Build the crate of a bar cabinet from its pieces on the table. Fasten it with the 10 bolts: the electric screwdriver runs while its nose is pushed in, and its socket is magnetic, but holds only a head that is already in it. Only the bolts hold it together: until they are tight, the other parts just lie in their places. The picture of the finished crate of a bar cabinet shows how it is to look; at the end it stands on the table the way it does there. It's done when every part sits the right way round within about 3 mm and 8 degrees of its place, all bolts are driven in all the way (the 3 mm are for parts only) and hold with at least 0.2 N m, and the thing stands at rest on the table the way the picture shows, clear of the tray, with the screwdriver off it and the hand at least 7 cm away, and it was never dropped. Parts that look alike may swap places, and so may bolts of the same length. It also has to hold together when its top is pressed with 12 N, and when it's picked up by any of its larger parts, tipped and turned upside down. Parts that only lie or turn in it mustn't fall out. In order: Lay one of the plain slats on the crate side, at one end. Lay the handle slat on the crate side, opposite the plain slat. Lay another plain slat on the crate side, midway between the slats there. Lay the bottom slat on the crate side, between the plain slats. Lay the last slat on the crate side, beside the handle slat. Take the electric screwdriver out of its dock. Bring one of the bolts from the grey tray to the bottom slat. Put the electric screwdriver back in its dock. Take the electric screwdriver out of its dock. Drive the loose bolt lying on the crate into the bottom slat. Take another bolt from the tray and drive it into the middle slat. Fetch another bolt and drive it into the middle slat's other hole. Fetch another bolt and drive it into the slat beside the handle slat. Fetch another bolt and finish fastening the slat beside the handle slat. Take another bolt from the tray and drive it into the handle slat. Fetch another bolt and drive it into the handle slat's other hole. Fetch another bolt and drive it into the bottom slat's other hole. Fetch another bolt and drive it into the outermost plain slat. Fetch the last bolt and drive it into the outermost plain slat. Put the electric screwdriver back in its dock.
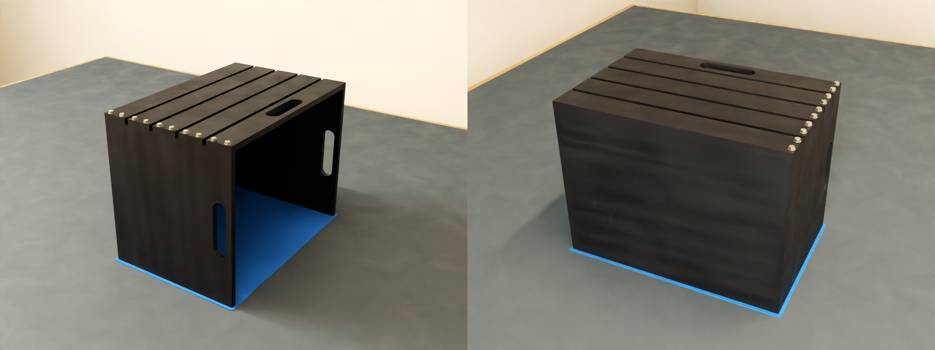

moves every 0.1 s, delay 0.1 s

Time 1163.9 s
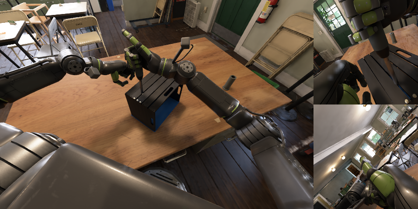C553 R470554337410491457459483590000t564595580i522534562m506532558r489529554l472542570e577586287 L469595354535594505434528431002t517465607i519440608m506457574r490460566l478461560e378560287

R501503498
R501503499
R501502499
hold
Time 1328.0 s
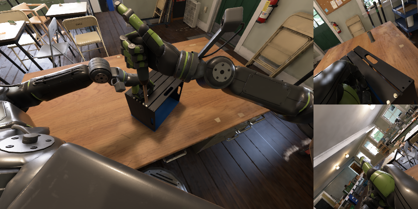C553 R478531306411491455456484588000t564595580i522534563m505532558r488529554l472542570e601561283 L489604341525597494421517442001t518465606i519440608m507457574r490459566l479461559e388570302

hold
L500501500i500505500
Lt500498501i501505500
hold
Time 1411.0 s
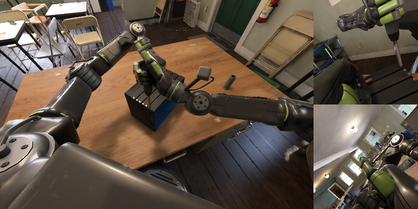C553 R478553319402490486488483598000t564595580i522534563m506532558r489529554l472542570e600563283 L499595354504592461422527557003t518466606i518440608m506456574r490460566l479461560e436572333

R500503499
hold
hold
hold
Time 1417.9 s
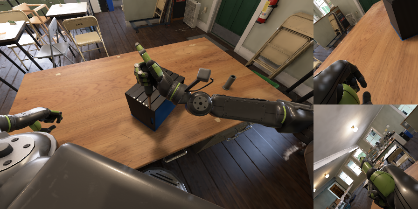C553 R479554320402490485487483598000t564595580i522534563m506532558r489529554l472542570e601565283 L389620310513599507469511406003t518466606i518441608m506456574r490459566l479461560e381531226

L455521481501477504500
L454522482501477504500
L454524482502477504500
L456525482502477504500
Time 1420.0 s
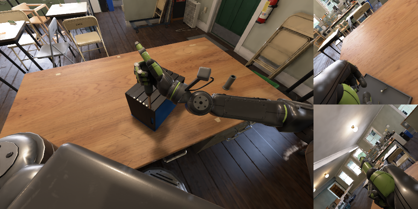C553 R479554320402491485487483598000t564595580i522534563m506532558r489529554l472542570e601564283 L346642294493599516539517409003t518466606i518441608m506456574r490459566l479461560e385550214

hold
hold
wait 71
L502500501
R502499500 L505504503500497500500
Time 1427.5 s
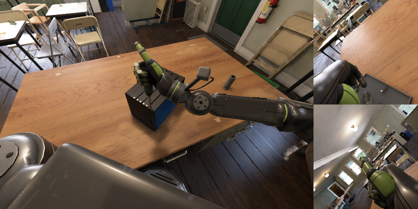C553 R478554320402491485487483598000t564595580i522534563m506532558r488529554l472542570e601564283 L346642294493599516539517409003t518466606i518441608m506456574r490459566l479461560e385550214

R501497500 L508508506500494500500
R501493501 L511514508499491500500e487491523
R501488501 L512518508499490500500
R501484500 L510517505500493500500e487498525
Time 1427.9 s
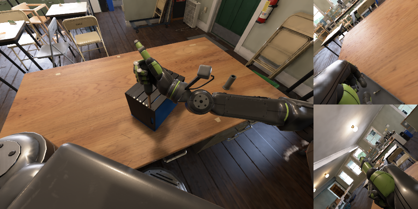C553 R478552320402490485487483598000t564595580i522534563m505532558r488529554l472542570e601563283 L349647296492599514548516414003t518466606i518441608m506456574r490459566l479461560e382547219

R501483499 L505514501500496501500
R501485499 L502509500e495504510
R502491499 L501506500
R501493496
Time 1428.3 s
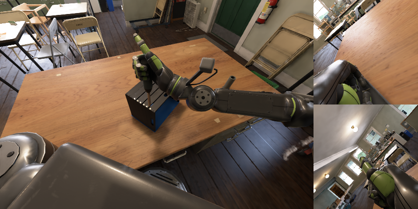C553 R478549320402490485487484598000t564595580i522534563m505532558r488529554l472542570e601558284 L351655297491599514552517416002t518466606i518441608m506456574r490459566l479461560e379550226

R500497492 L501501500
R497498485
R495499481500500499500 Lt500497501i501505500
R496499483
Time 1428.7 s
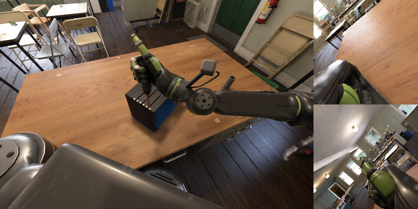C553 R477548315402490485487484598000t564595580i522534563m505532558r488529554l472542570e601555284 L350655297491599514552517416002t517465605i518441608m506456574r490459566l479461560e378551227

R498499488 Lt500497501i501506500
Lt500498501i500505500
L501501500
R501499500 Lt500499501
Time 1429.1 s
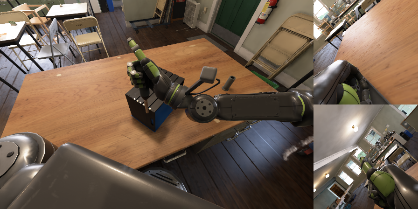C553 R476547311401491486487484598000t564595580i522534563m505532558r488529554l472542570e600553285 L350655297491599514552517416000t517461606i519448608m506456574r490459566l479461560e378551227

Lt500501499i500502498m500500499r500500499
Lt501500499i501503498m500500497r500500497l500500498
Lt501499499i501504498l501500497
Lm500500497r500500497
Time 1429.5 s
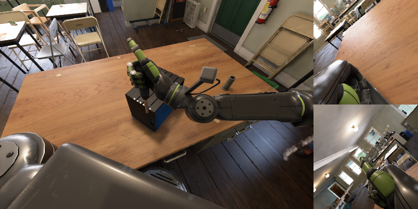C553 R476547311401491486487484598000t564595580i522534563m505532558r488529554l472542570e600553285 L350656297491599514552517416000t518461605i519449607m506456572r490460564l478461558e378551227

L502500499i500502499m500500497r500500497l501499498
Lt500498500m500500497l500499498
Lm500500497r500499498
Lr500499498l500499499
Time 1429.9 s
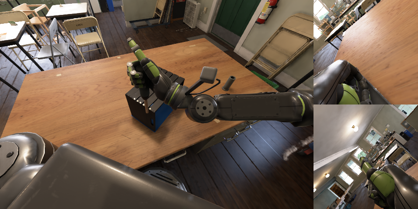C553 R476547311402490486487484598000t564595580i522534563m505532558r488529554l472542570e600553285 L350655297491599514552517416000t518461605i519449607m507456568r490459561l479460555e378551227

hold
Ll500500499
hold
L501498499
L501496499
L501491500e499490503
L502486500
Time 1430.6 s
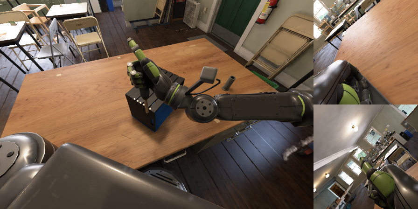C553 R476547311402491486487484598000t564595580i522534563m505532558r488529554l472542570e600553285 L351655297491599514552517416000t518461605i519448608m507456567r490459560l478460554e378550227

L502486500e500486505
L501489500
hold
L500496499
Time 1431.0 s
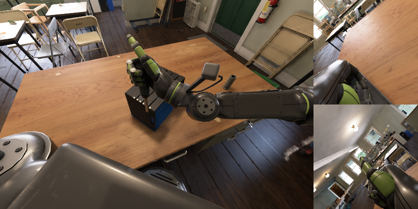C553 R476545311402490486487484598000t564595580i522534563m505532558r488529554l472542570e600550285 L351648297491599514552517416000t518461605i519448608m507456567r490459560l478460554e378542228

hold
hold
hold
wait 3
L501495500
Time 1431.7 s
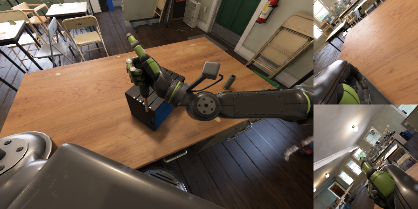C553 R476545311402490486487484598000t564595580i522534563m505532558r488529554l472542570e600550285 L351647297491599514552517416000t518461605i519448608m507456567r490459560l478460554e379542228

L501490501e499489505
L504483503500502500500e500481508
L511478507500505500500
L521476513499510500500
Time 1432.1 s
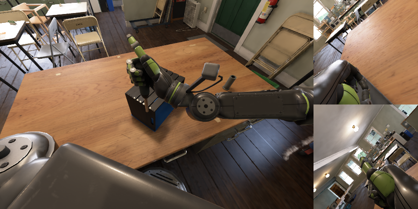C553 R476545311401491486487483598000t564595580i522534563m505532558r488529554l472542570e600551285 L352643298491599514550517415000t518461605i519448608m507456567r490459560l478460554e379537230

L531474519499515501500
L538475523499518501500
L541477525499519501500
L544478527499521501500
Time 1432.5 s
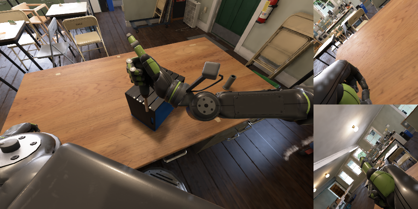C553 R476545311402490486487483598000t564595580i522534563m505532558r488529554l472542570e600551285 L365632306493599514530516406000t518461605i519448608m507456567r490459560l478460554e380527233

L544478527499522501500
L544478526499522501500
L545478525499523502500
L546479524499523502500
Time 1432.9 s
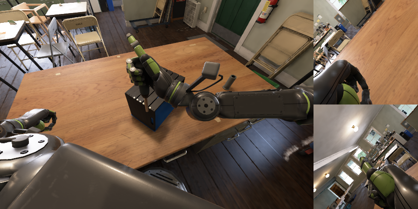C553 R476545311402490486487484598000t564595580i522534563m505532558r488529554l472542570e600551285 L384623317495599514498514401000t518461605i519449608m507456567r490459560l478460554e381520240

L546479522499524501500
L546480520499524501500
L545481518499524501500
L545483516499525501500e495505515
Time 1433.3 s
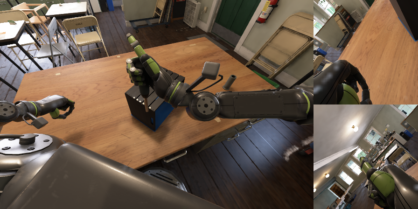C553 R476545311402490486487484598000t564595580i522534563m505532558r488529554l472542570e600550285 L403615326497599513463511408000t518461605i519449608m507456567r490459560l478460554e381515247

L545484515499525501500i500502499
L544485514499525501500
L544486513499525501500
L544485512499525501500
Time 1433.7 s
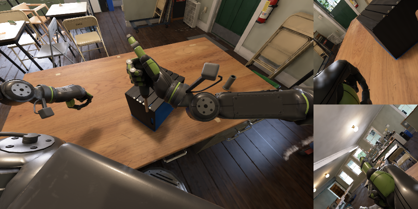C553 R476546311402490486487484598000t564595580i522534563m505532558r488529554l472542570e600551285 L422609333500599511431508428000t518461606i519449608m507456567r490459560l478460554e380517256

L544485512499525501500t500498499
L545485512498525501500
L546485512498525501500
L545487511499525501500
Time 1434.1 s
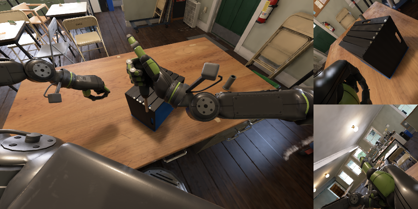C553 R476546311402490486487484598000t564595580i522534563m505532558r488529554l472542570e600551285 L439604338501600509411505454000t518461606i519449608m507456567r490459560l478460554e377526268

L544488508499525501500
L543489504499525501500
L541490502499524501500
L540491501499525502500
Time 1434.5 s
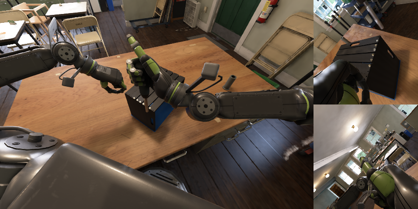C553 R476546311401490486487484598000t564595580i522534563m505532558r488529554l472542570e600551284 L460599341503600506400503494000t517461606i519449608m507456567r490459560l478460554e378548287

L540493499498525502500
L541494496498525502500
L539495493499525502500
L536497491499524502500
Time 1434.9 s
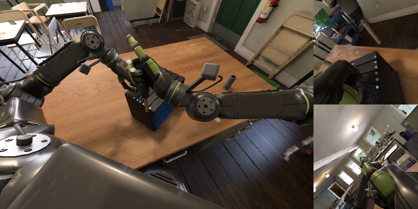C554 R476546310402490486487484598000t564595580i522534563m505532558r488529554l472542570e600551284 L475596341502600503403501526000t517461606i519449608m507456567r490459560l478460554e394573309

L535500491499523502500
L528504493499518502500
L518509496499512501500
L509511497500506500500
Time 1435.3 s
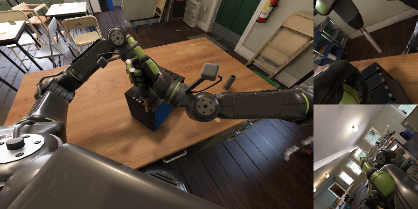C554 R476546310402490486487484598000t564595580i522534563m505532558r488529554l472542570e599551284 L489597338499600501418499557000t517461606i519449608m507456567r490459560l478460554e412579321

L503509497
L500505498
L500502499500500500500
hold
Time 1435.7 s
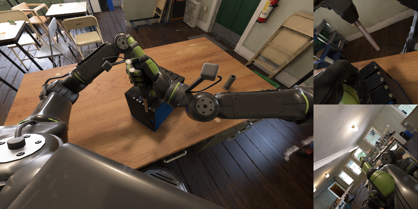C553 R476546310402491486487484598000t564595580i522534563m505532558r488529554l472542570e599551284 L491601338500600501420499560000t517461606i519449608m507456567r490459560l478460554e414581321

hold
hold
hold
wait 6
Li500502500
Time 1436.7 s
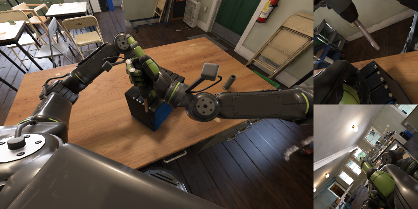C553 R476546310402490486487484598000t564595580i522534563m505532558r488529554l472542570e599551284 L491601338500600501420499560000t517461606i519449608m507456567r490459560l478460554e414581321

hold
hold
Lt501497499i501502499
hold
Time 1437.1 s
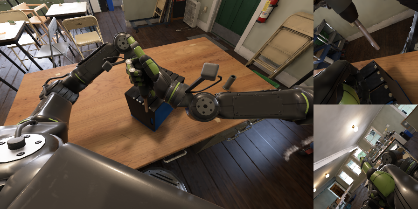C553 R476546310402490486487484598000t564595580i522534563m505532558r488529554l472542570e599551284 L491601338500600501420499560000t517461606i519449609m507456567r490459560l478460554e414581321

hold
Li500503498
hold
hold
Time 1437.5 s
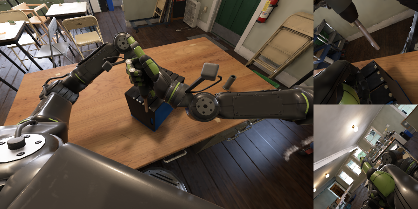C553 R476546310402490486487484598000t564595580i522534563m505532558r488529554l472542570e599551284 L491601338500600501420499560000t518461606i519449609m507456567r490459560l478460554e414581321

hold
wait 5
L501500499
L501503499
L501505499500500501500
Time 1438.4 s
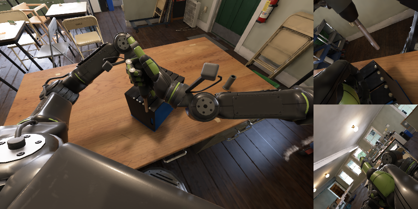C553 R476546310402490486487484598000t564595580i522534563m505532558r488529554l472542570e599551284 L491601338500600501420499560000t518461606i519449609m507456567r490459560l478460554e414581321

L501506499
L501505499
L501504499
hold
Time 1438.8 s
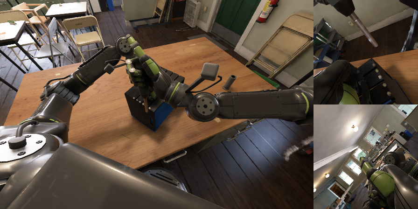C553 R476546310402490486487484598000t564595580i522534563m505532558r488529554l472542570e599551284 L491604338499600500420499560000t518461606i519449608m507456567r490459560l478460554e414582321

hold
Lt500497498
hold
hold
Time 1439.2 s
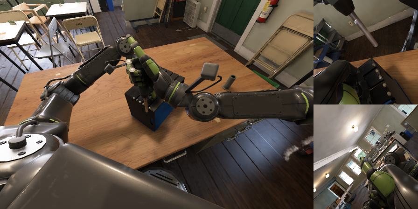C553 R476546310402490486487484598000t564595580i522534563m505532558r488529554l472542570e599551284 L491604338499600500420499560000t518461606i519449608m507456567r490459560l478460554e414582321

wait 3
Lt500498499i500501500
Lt500499500i500501500
Lt500502500i500498500
Lt500504500i499496500
Lt500507500i499491500m500500501r500500501l500500501
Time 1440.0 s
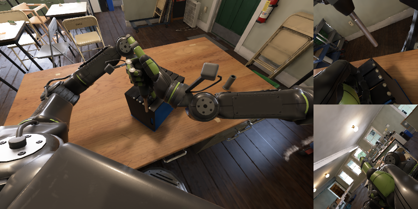C553 R476546310402490486487484598000t564595580i522534563m505532558r488529554l472542570e599551284 L491604338499600500420499560000t518462606i519449607m507456567r490459560l478460554e414582321

Lt500505500i499490501m500500502r500501503l500500502
Lt500501500i499490501r500501505
Li499493502m500500502l500500502
Lm500500505
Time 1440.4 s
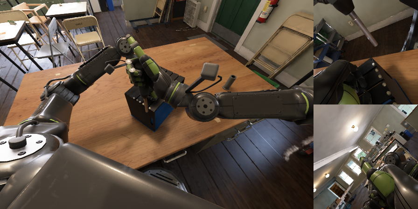C553 R476546310402490486487484598000t564595580i522534563m505532558r488529554l472542570e599551284 L491605338499600500420499560004t518467606i519439607m507456569r490460564l478460556e414582321

Li499497502r500500502l500500502
Li499498502
Lt500500501l501501502
L501499499i499499502m500500501l501501502
L501497499
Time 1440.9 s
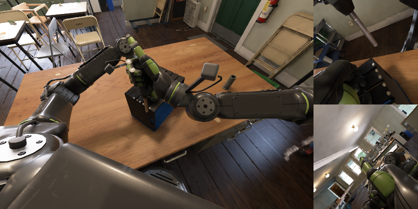C553 R476546310402490486487484598000t564595580i522534563m505532558r488529554l472542570e599551284 L491604338499600500420499560004t518466606i518438607m507456573r490460566l478461559e415582321

R501499501 L502493500500500500500i500500502
R500499508500502500500 L502487503498499500500
R500499517500503500500 L503484509494497499500i500502499
R500500529500505499500 L505485519489495497500i501503499
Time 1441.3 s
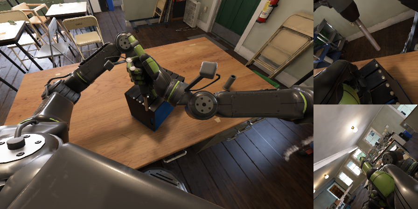C553 R476546313401490487489484598000t564595580i522534563m505532558r488529554l472542570e599551285 L491601340499600498420501559004t518466607i518438610m507457574r490460566l479461560e415581322

R500501538500507499500 L507487528484492495500
R500503541500508499500 L509490534481490494500i500501499
R500505536500507500500 L508492532482490495500
R501506528500506500500 L506494524486493496500
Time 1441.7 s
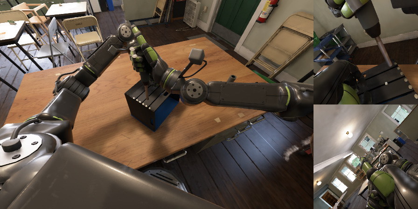C554 R475547330400491497498484599000t564595580i522534563m505532558r488529554l472542570e595552287 L494596351508596474414520547003t518466607i518440608m507457574r490460566l479461560e423580326

R502505518501504499500 L504495513492496498500
R502504510501503499500 L502497504497498499500
R501503504500502500500
hold
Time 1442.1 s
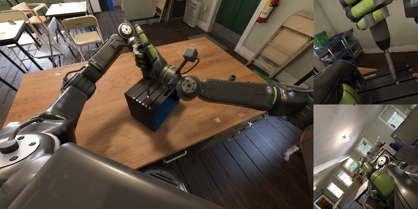C554 R476550338400490502503483599000t564595580i522534563m505532558r488529554l472542570e593556288 L496595356513592464412528539003t518466607i518440608m507457574r490460566l479461560e429579328

R500499499 L500499499
hold
hold
hold
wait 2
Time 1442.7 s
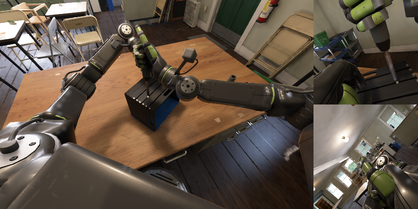C554 R476550338401490502504484599000t564595580i522534563m505532558r488529554l472542570e592556288 L496595356513593464412527539003t518466607i518440608m507457574r490460566l479461560e429579328

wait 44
R500499498
R500501497
R500503496
R500504497
R500504497
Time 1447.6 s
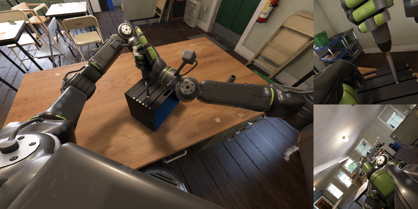C554 R475551338401490502504484599000t564595580i522534563m505532558r488529554l472542570e592557288 L496595356513593464412527539003t518466607i518440608m507457574r490460566l479461560e429579328

R500503498
R500501498
R500500499
hold
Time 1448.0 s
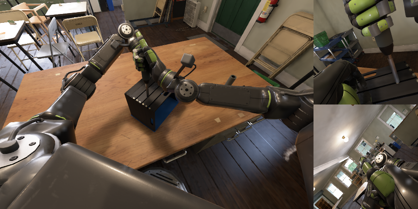C554 R475553337401490502504484599000t564595580i522534563m505532558r488529554l472542570e592559288 L496595356513593464412527539003t518466607i518440608m507457574r490460566l479461560e429579328

R501500498
hold
hold
hold
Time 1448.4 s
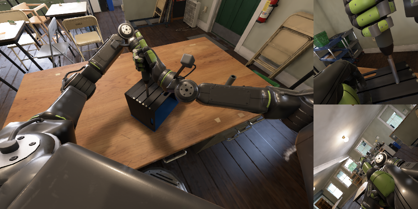C554 R475553337400490502504484599000t564595580i522534563m506532558r488529554l472542570e592559288 L496595357513593464412527539003t518466607i518440608m507457574r490460566l479461560e429579328

hold
hold
hold
hold
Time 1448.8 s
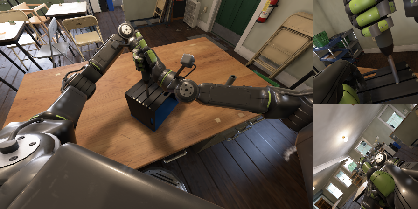C554 R475553337400491502504484599000t564595580i522534563m506532558r488529554l472542570e592559288 L496595357513593464412527539003t518466607i518440608m507457574r490460566l479461560e429579328

hold
hold
hold
hold
